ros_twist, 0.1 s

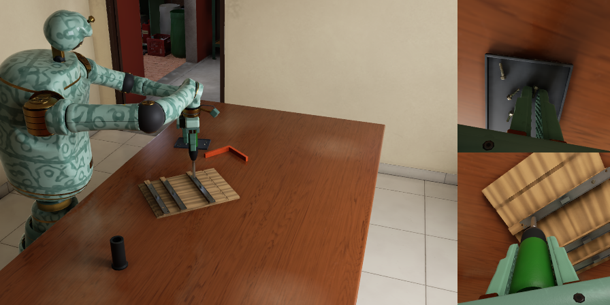R 531 -18 159, 1 1 -100, 1 -100 -1, 34. L 510 337 15, 0 0 -100, 33 94 0, 7. Base. Camera 504 -1623 937, 9 89 -45, 100 -10 1

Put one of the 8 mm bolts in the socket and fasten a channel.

right_twist: {linear: {x: -0.006, y: 0.002, z: 0.007}, angular: {x: 0.00, y: 0.00, z: 0.00}}
right_gripper: {position: 0.000}
left_twist: {linear: {x: 0.000, y: 0.000, z: 0.000}, angular: {x: 0.00, y: 0.00, z: 0.00}}
left_gripper: {position: 0.009}
cmd_vel: {linear: {x: 0.000, y: 0.000}, angular: {z: 0.00}}
